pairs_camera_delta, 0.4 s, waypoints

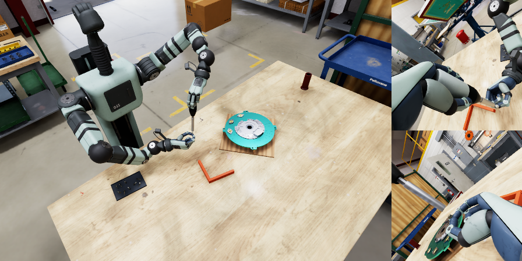R -13 15 1163, 72 -62 31, 67 50 -55, 0, tips 16 34 90, 16 46 91, 6 37 53, -8 36 46. L -13 -115 1051, -9 79 60, 31 -55 77, 27, tips 12 -20 104, 20 -59 105, 4 -59 105, -9 -36 47. Base. Camera 983, -7 -69 -72

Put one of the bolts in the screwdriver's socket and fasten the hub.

R: position x=+1 y=-1 z=-1 rotation rx=-0.4 ry=-0.3 rz=+0.3 thumb thumb_x=+1 thumb_y=+10 thumb_z=-6 index index_x=+2 index_y=-10 index_z=-7 middle middle_x=+0 middle_y=+0 middle_z=+0 ring ring_x=+0 ring_y=+0 ring_z=+1 | L: position x=+1 y=+4 z=+7 rotation rx=+0.5 ry=+3.4 rz=+3.0 grip=-14 thumb thumb_x=+2 thumb_y=-28 thumb_z=-10 index index_x=-2 index_y=+10 index_z=-3 middle middle_x=+0 middle_y=+16 middle_z=-7 ring ring_x=+0 ring_y=+0 ring_z=+0 | base forward=+0 left=+0 turn_left=+0.0
